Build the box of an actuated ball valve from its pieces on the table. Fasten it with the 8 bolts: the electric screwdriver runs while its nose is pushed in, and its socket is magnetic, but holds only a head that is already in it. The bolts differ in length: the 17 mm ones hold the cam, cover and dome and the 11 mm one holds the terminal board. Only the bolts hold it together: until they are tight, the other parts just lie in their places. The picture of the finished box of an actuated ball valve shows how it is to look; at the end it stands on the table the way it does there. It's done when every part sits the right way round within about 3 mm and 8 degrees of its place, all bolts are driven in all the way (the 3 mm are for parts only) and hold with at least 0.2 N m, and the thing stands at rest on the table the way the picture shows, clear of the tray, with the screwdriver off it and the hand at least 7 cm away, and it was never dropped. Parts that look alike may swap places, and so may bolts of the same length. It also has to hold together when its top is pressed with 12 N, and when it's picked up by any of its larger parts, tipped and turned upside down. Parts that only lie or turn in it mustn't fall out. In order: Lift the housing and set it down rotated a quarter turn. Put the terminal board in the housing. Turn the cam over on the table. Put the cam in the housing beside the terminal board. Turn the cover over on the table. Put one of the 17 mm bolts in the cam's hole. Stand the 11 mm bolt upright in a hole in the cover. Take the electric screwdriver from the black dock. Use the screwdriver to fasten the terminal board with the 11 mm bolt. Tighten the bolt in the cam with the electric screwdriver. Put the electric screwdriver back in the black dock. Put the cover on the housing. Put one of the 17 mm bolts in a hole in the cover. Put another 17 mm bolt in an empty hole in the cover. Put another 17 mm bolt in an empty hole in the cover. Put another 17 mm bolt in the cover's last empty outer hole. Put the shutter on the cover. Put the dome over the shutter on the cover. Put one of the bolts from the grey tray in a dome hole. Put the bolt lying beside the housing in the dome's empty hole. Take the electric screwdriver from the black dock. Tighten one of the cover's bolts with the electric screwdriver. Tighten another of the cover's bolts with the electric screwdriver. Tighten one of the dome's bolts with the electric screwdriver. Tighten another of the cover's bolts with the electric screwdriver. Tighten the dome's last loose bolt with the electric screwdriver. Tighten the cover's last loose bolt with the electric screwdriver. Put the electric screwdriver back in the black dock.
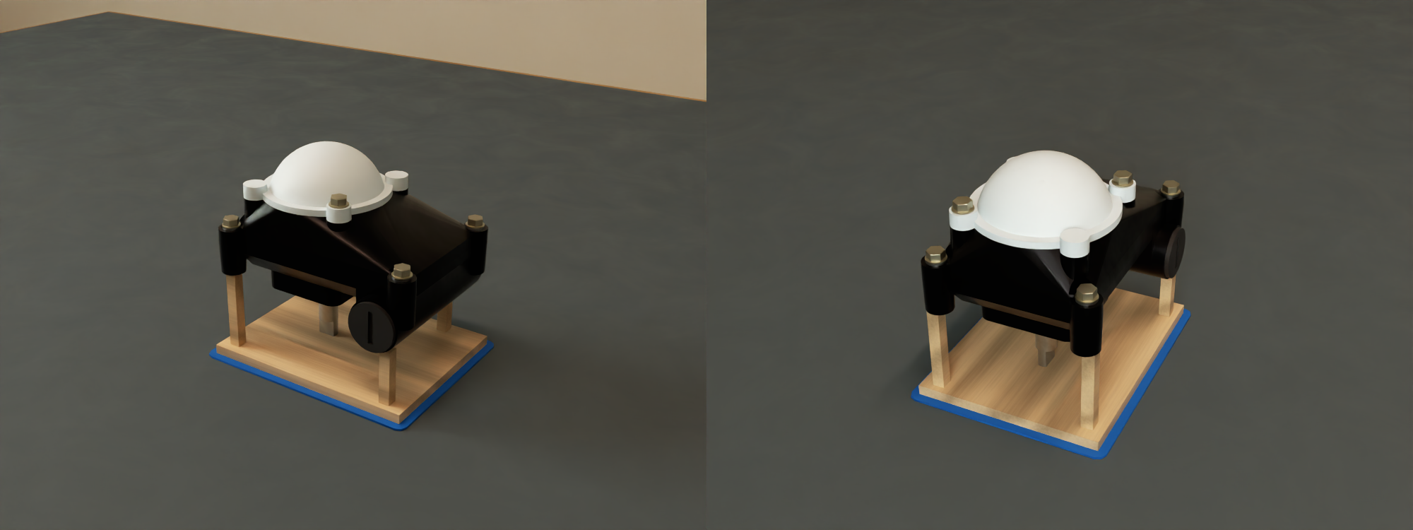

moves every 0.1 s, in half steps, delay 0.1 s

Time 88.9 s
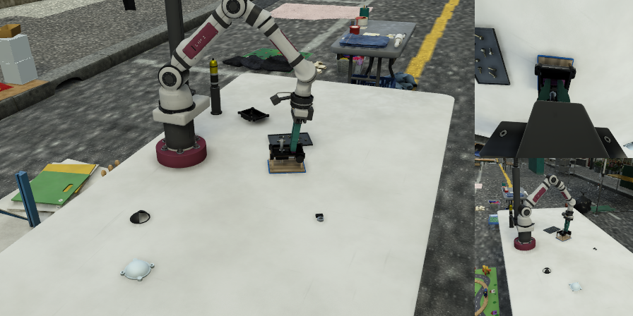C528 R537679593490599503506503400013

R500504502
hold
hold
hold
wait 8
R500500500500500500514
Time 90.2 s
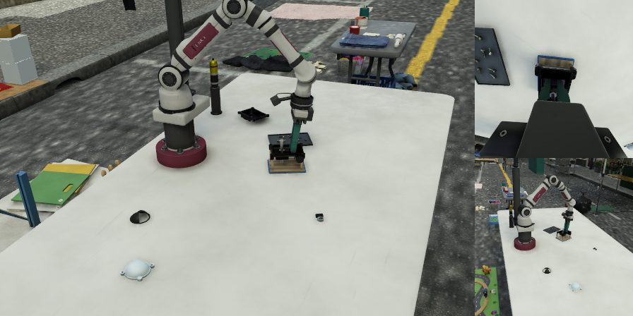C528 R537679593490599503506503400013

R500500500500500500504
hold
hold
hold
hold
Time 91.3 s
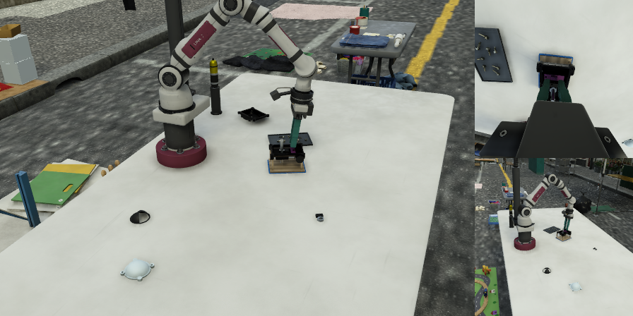C528 R537675593490599503506503400017

R498472500
R498484500
hold
hold
hold
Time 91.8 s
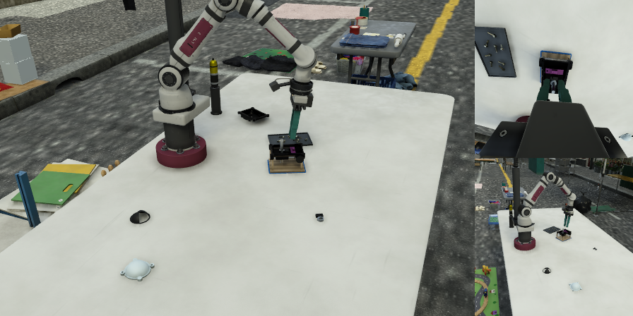C528 R537668594490599503506503400017

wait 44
R502500498498498500500
R501502490494492504500
R502504476489482509513
R503508456481466513500
R504512438471454518500
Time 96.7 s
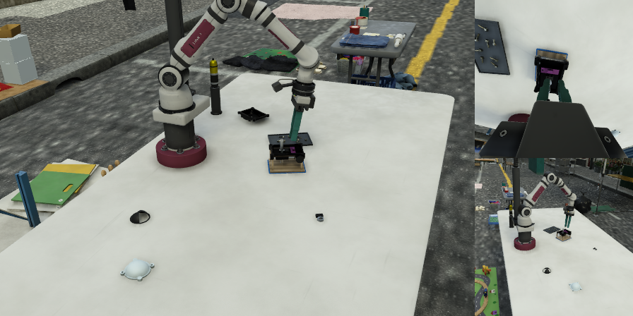C528 R537669590486599496515498401017

R506514417464442525500
R509516405460434529500
R513518399458432529500
R515520399456432529500
R519522402458432531500
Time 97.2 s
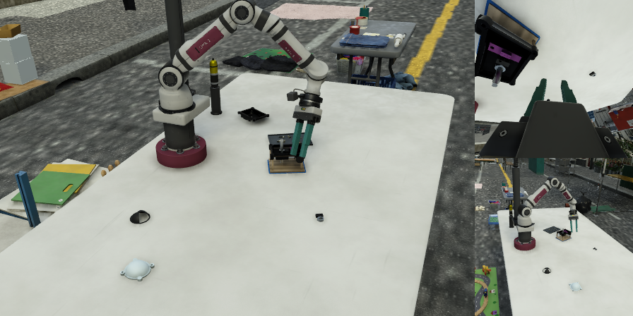C528 R539673567477586455567481428030

R523524406460434533500
R526528410464438533500
R526532414468442530500
R522538420472446528500
R519542426476452526500
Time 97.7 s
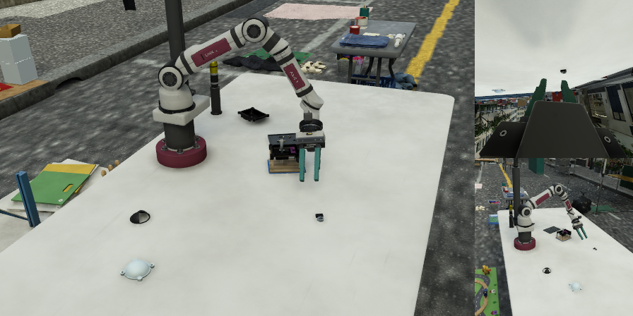C528 R544681543489562422598491480030

R516538439481462521500
R513532453487474515500
R508522469493484509500
R503512482
hold
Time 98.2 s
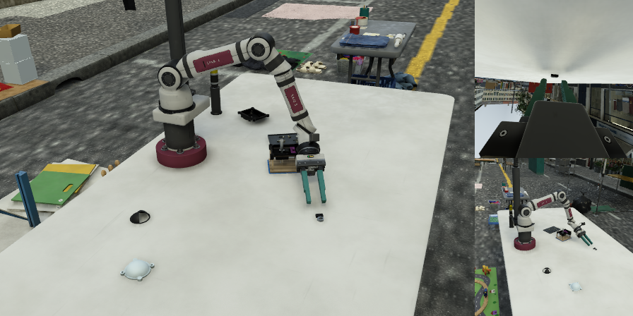C528 R547689531501551414600506505030

hold
R500500500
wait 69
R500500496
R501500492
R501502490
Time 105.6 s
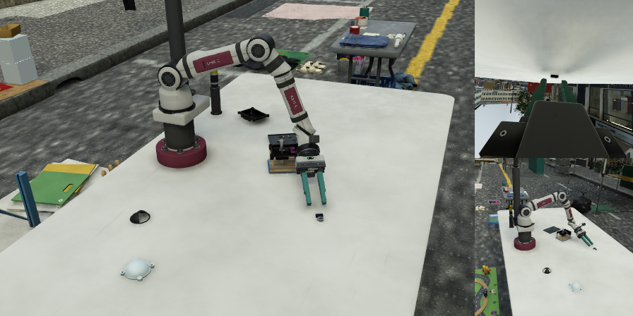C528 R547689530502551414600505505030

R501502490
R501500488500498500500
R501500488
R501500488
R501502488
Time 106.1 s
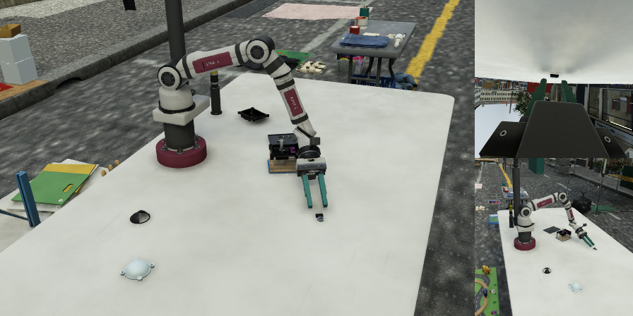C528 R547690527502551414600505506030

R501502488
R501502490
R503502490
R503502488
R501502488
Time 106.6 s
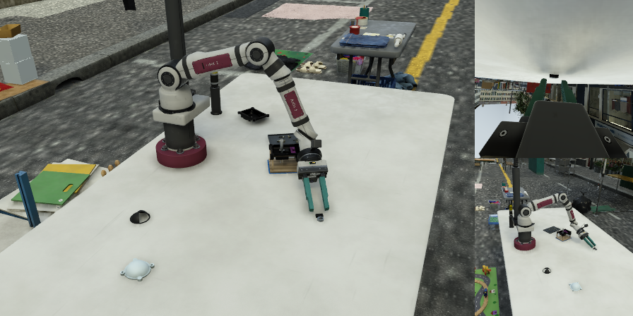C528 R548690524502551414600505506030

R499504488500498500500
R499504490
R499508492
R500510496
R500510498
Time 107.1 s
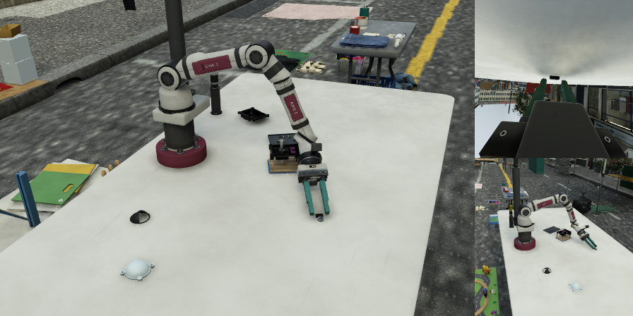C528 R548692521503551414600505507030

R502508498
R502506498
R500506500
R500500500500500500497
hold
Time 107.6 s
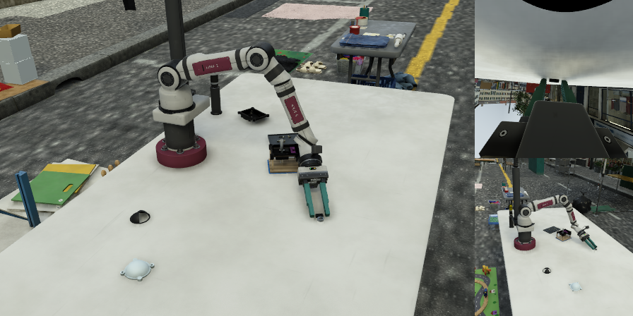C528 R548693521503551414600506506030

hold
hold
R500500500500500500497
hold
R500500500500500500497
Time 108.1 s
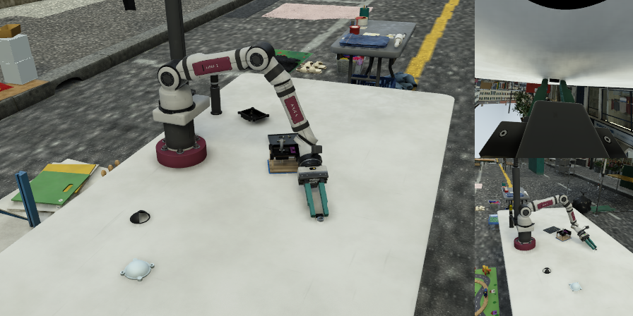C528 R548693521503551414600506506024

hold
R500500500500500500497
hold
R500500500500500500497
hold
hold
R500500500500500500508
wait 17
R502498500
R502494500
R500488502504502500500
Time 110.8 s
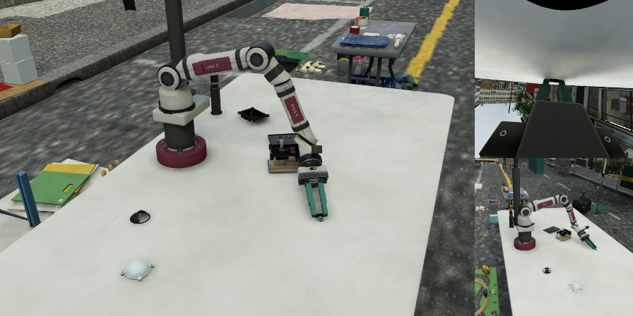C528 R548693521503551414600506506020

R498484506510504501500
R497484510516508503500
R497486512524510502500
R499490516530512500500
R501492520534514500500
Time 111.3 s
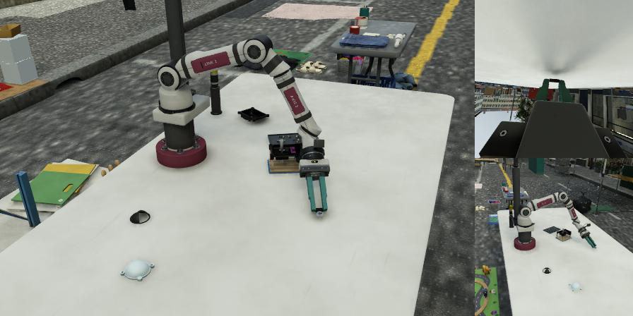C528 R548689523498560420600506502020

R502494522538514499500
R504494524538514497500
R504496524538514497500
R502496522538514495500
R502498524542514493500
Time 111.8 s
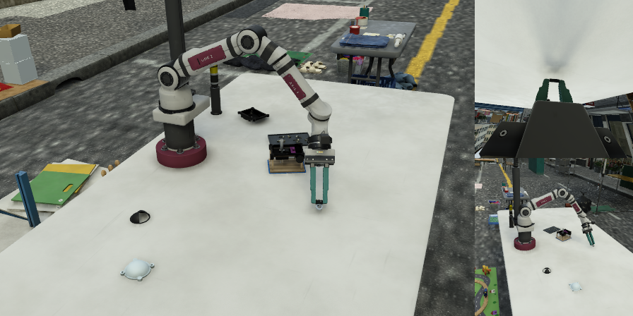C528 R548687528491582444599505492020

R502498526544516493500
R502500532550518492500
R501502538555520488500
R503502544561522484500
R505502548567524479500
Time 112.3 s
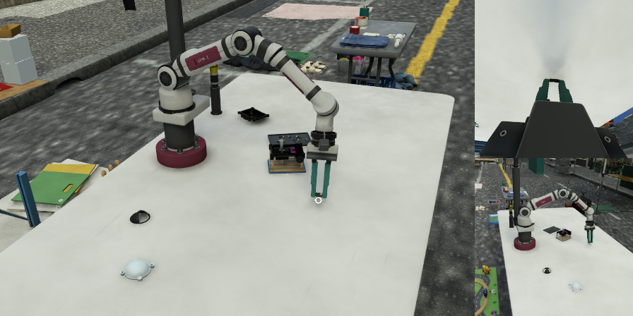C528 R549686536492598483598504478020

R508504554570526475500
R510504559572526471500
R510502559572526467500
R508500556570526463500
R505500542560524466500
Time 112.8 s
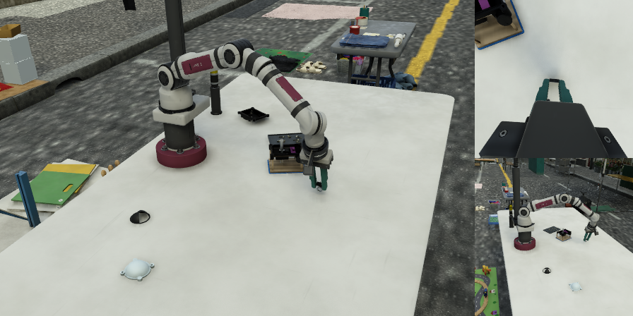C528 R552686550519589541591500458020

R502500524548522471500
R495506508533516480500
R488510495517508487500
R487512487508504495500
R487512483500502502500
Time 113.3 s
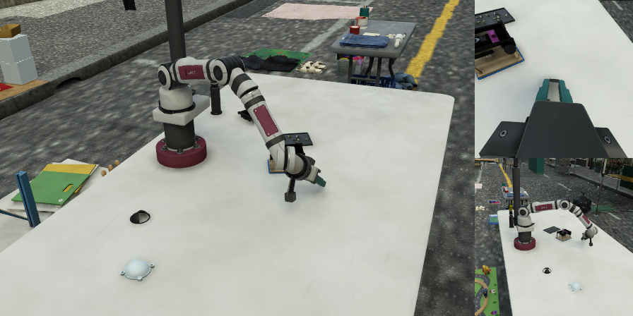C528 R552686555546562564583497444019

R487514481491500509500
R485516483479498518500
R483516487466498530500
R479518489455498539500
R481516489447498544500
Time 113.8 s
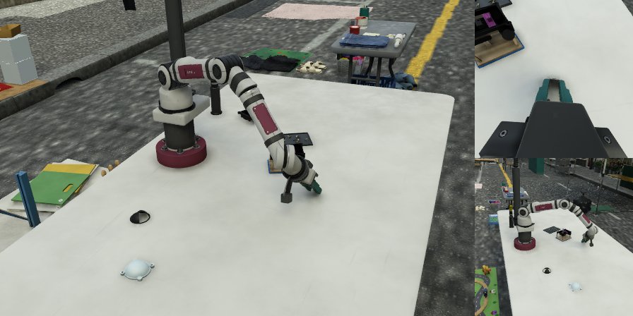C528 R549690551541571558583499444020

R487510489443498544500
R495504490447500538500
R501502490454500529500
R504502494467500520500
R504502496479500514515
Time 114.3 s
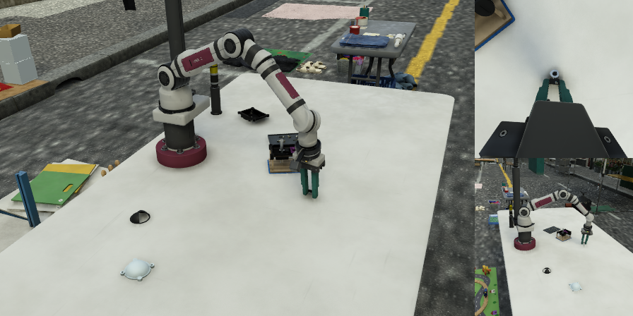C528 R546693548507599515583502444020

R502502498488500507510
hold
R500500500
hold
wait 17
R500496500500504500500
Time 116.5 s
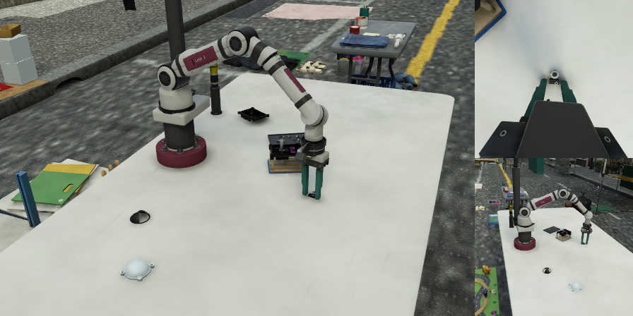C528 R546693547501600505582502443030

R498492500500510500503
R498488500500524500500
R500486500500540500500
R500484502500558500495
R500484502500570500500
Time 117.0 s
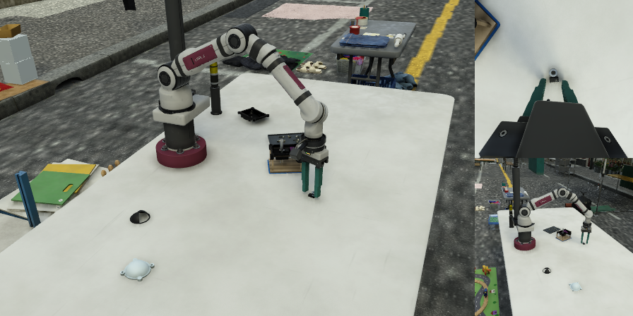C528 R546690547502600504568502426033

R500484502500576500500
R500486502500578500500
R502488502500580500500
R502488502502580500500
R502488502502580500500
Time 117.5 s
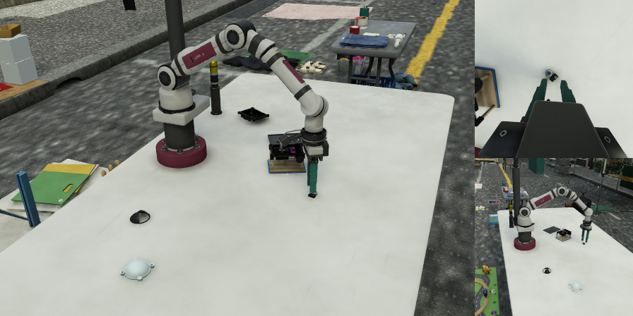C528 R546687547505600502511501401028

R500490502500582500500
R500492502500580502500
R500494502500580500500
R502494500500580500500
R502494500500580500500
